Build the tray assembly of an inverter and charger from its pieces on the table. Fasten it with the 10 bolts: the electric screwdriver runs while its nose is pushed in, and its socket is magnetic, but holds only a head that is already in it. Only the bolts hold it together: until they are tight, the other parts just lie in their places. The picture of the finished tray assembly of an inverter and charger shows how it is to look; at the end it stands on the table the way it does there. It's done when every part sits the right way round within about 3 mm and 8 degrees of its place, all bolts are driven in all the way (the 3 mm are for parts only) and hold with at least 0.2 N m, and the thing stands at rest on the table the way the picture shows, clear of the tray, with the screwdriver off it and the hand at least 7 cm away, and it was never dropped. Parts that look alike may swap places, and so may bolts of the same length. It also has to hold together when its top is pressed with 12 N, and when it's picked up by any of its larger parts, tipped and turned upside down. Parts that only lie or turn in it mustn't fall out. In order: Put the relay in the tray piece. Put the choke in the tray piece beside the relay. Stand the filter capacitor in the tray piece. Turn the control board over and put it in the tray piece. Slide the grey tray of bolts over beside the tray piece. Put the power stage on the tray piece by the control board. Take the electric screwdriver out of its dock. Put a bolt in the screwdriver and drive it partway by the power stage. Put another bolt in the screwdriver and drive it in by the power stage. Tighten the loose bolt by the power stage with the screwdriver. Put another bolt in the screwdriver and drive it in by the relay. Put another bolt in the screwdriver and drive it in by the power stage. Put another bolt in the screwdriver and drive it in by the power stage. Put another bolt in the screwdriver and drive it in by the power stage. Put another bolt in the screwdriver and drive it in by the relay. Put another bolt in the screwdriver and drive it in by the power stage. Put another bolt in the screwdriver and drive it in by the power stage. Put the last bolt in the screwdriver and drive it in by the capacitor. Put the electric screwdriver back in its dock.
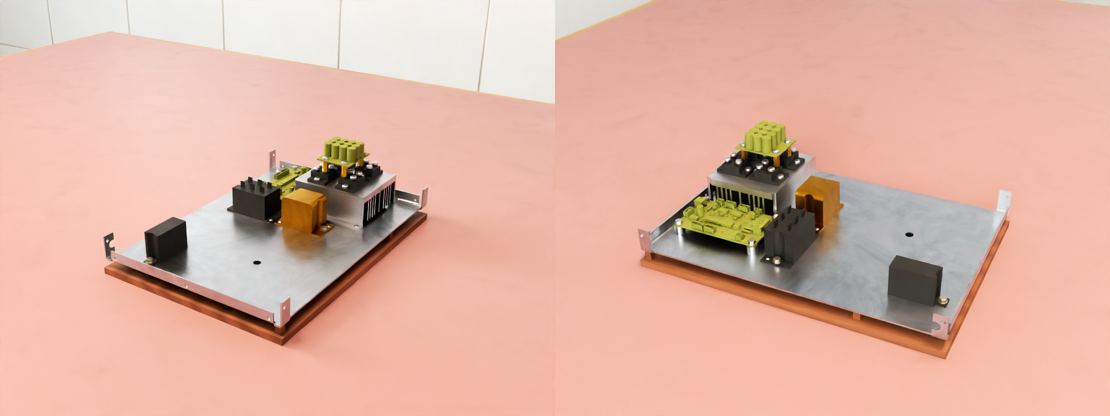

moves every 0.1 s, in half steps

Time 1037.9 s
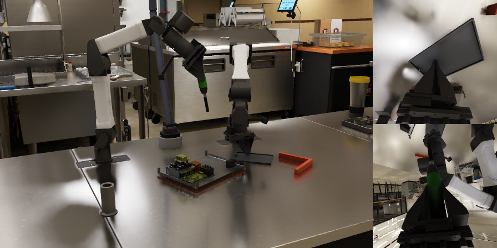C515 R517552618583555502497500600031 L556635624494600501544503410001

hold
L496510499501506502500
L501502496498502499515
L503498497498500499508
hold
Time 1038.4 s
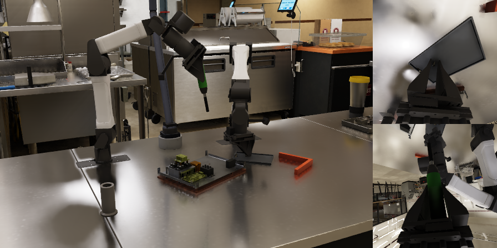C515 R517552618583555502497500600031 L556636624494600501541503409014

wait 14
L501494496
L501486496
L501478496496502499500
L501474496
L501470496
L502466494
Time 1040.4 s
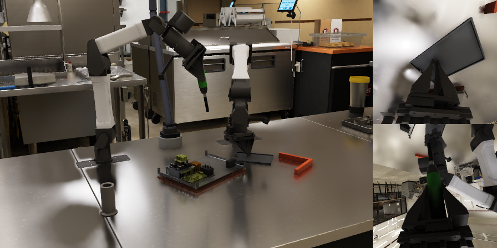C515 R516552618583555502497500600031 L557635625494600502541504409009

L502464494494496498500
L505464497497484497500
L506466502497468497500
L506468510499444496500
L505474526501418496500
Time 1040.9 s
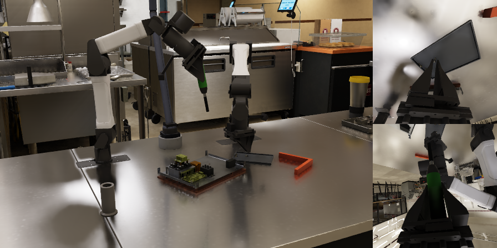C515 R516552618583555502497500600031 L557632625494600501551504414009

L504484545505390495500
L502488554508366494500
L495492555510350494500
L490494551510340492500
L485496546512336493500
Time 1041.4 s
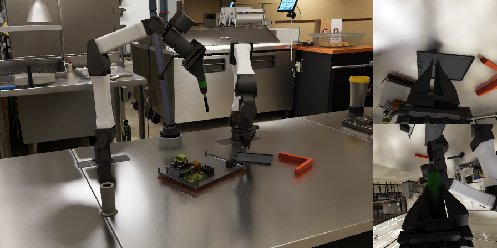C515 R516552618583555502497500600031 L556630631495600500595505470009

L482494535512334493500
L480494521510332494500
L482494512510332494500
L485496502510332494500
L489498493512332495500
